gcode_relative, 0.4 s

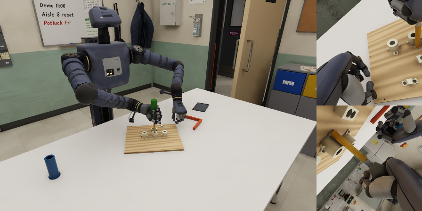R 531 9 131, 95 -29 -8, 28 95 -16, 0, tips 37 63 103, 20 34 72, 6 33 72, -9 29 69, -21 27 68. L 497 178 41, -6 -16 -99, -91 41 -1, 3, tips 18 -34 106, 18 -60 108, 6 -43 74, -10 -40 66, -22 -39 59. Camera 1186 -617 624, -66 63 -41, 69 73 0

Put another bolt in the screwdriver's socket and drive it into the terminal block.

T1 G91 G1 X-0.4 Y-0.5 Z4.0 A0.3 B-0.1 C-0.5 S0.0
T2 G91 G1 X0.0 Y-0.1 Z0.0 A0.0 B0.0 C0.0 S3.1
